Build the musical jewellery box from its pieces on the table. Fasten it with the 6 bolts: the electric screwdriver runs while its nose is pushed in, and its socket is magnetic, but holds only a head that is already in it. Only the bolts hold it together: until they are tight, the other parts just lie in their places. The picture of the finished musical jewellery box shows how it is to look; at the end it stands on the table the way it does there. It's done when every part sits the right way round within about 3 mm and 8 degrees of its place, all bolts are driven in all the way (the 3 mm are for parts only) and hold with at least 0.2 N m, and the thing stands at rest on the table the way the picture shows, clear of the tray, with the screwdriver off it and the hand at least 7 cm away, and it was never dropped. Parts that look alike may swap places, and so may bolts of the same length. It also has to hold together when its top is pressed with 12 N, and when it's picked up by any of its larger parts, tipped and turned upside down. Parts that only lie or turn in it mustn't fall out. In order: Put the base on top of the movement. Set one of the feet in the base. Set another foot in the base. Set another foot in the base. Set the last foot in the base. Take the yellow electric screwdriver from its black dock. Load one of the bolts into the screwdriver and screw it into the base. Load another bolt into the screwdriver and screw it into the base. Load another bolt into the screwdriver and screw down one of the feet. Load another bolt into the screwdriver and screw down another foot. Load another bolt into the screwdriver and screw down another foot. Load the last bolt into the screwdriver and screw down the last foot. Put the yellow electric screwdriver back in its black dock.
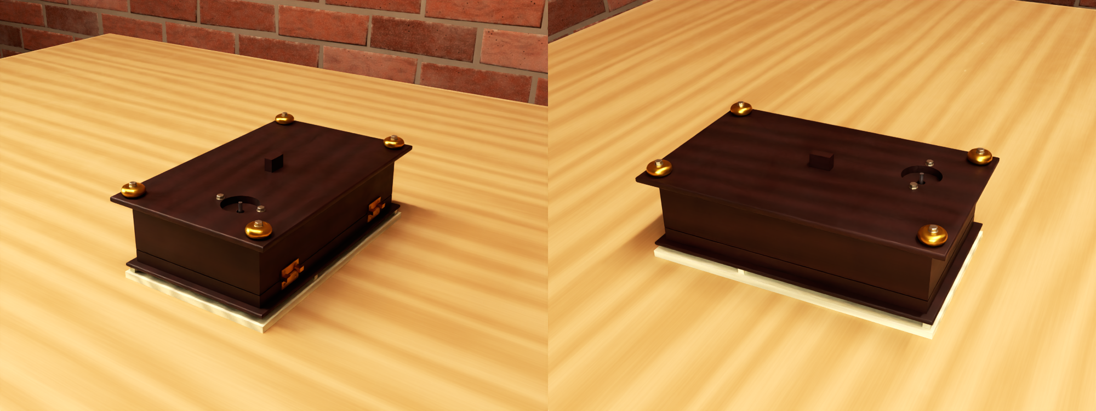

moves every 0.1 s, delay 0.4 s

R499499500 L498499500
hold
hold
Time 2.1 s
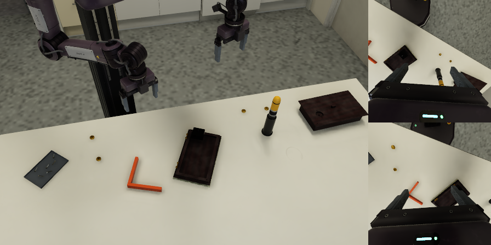C550 R461717449500600500582500558110e382681489 L544693488500600500582500558110e553608559

R498500501
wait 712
B502502499
B508509495
B516518489
L503501500 B524526483
B532534478
B537540475
B541543473
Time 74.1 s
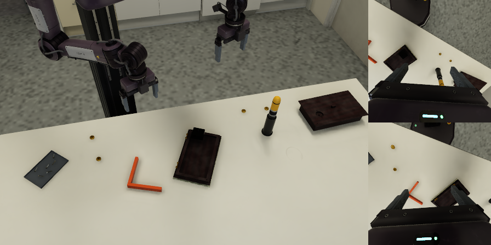C550 R463717448501600500582500557110e387681489 L545692486500600500582500557110e559608555

B542545472
R497499501 B542545471
B540542472
B537538475
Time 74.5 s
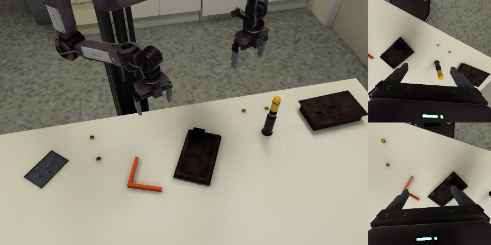C550 R479717442500600500586500551110e407681488 L564693474500600500586500551110e583609542

B531533479
B524527483
B517518488
B509509494
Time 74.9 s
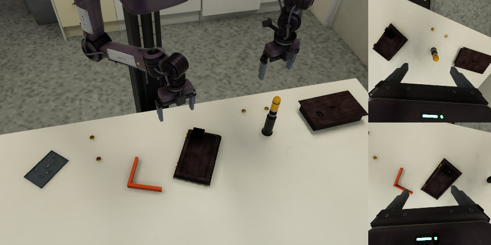C550 R498717433500600500590500543110e428681486 L586693458499600500590500543110e609608524

hold
hold
hold
hold
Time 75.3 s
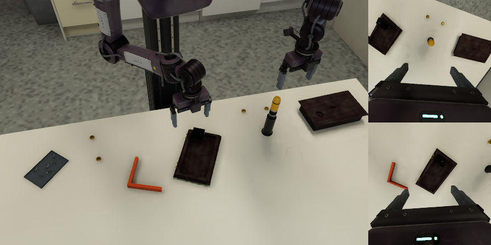C550 R508717427500600500592500539110e438681484 L596693448499600500592501539110e620608515

hold
hold
hold
hold
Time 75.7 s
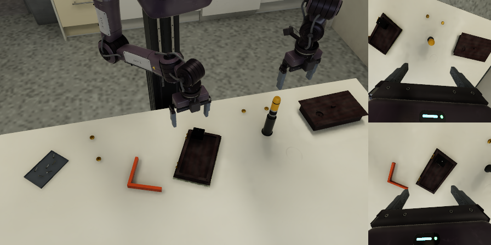C550 R506717428500600500592500539110e438681484 L595692449500600500592500539110e620608515

hold
hold
hold
hold
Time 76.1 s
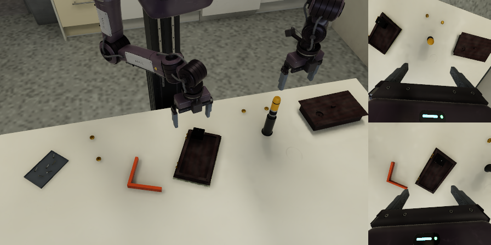C550 R508717427500600500592500539110e438681484 L596693448499600500592500539110e620608515

hold
hold
hold
L498499501
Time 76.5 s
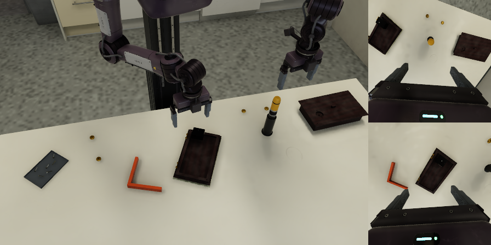C550 R507717428500600500592500539110e438681484 L596692448500600500592500539110e620608515

hold
hold
hold
hold
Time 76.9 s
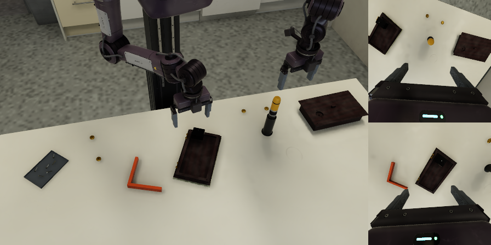C550 R507717427500600500592500539110e438681484 L596693448500600500592500539110e620608515

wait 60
R500498499499500500500
R503496495497499499500
R508493490493498498500
R513489485490497497500
R517485481488496496500
R521481478485495494500e498498476
R526478477483493493500
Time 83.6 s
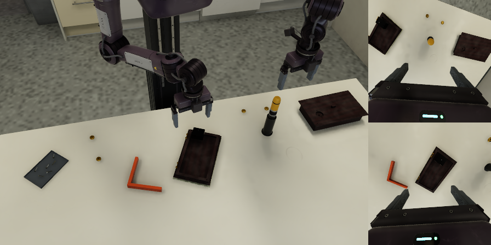C550 R509716426501600496592501540110e437681481 L596693448500600500592500539110e620608515

R529475478481492492500
R531472481481490490500
R531472485482488490500
R530474490483487490500
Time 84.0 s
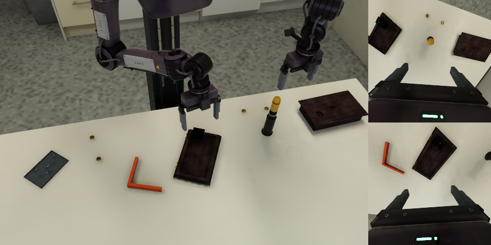C550 R518709417509597476589503546110e436680469 L596693448500600500592500539110e620608515

R527478495485486490500e490480458
R522483500488485491500e489474456
R514491504491484493500e486471459
R504500506495484496500e484468463
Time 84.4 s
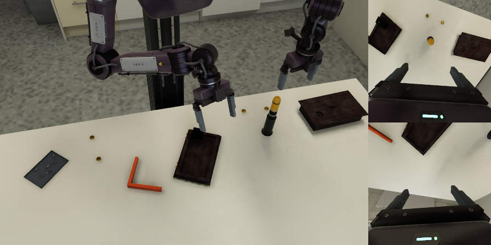C550 R532697409527584453581507558110e431674452 L596693448500600500592500539110e620608515

R493507506499485499500e483464467
R481514504502488502500e481461470
R469520501505491506500e480459475
R457522497508494509500e479458480
